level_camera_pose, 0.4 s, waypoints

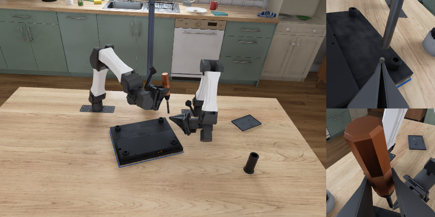R 42 585 975, 76 31 58, 64 -14 -76, 31. L 81 751 963, -91 34 25, 27 3 96, 1. Camera 850, 3 58 81, 100 -5 0
R511646494576531558564486424031 L520688491409534525527503596001

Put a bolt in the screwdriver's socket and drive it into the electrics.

R511646494576531557564486424021 L520687491409534525527503596000
